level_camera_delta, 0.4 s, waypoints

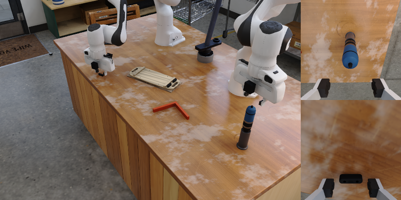R -308 894 1461, 1 100 0, 84 -1 -55, 50. L 377 654 869, 1 100 0, 54 -1 -84, 62. Camera 917, -1 60 80, 100 2 0

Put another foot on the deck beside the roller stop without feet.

R500508500500500500500 L500500500500500500500
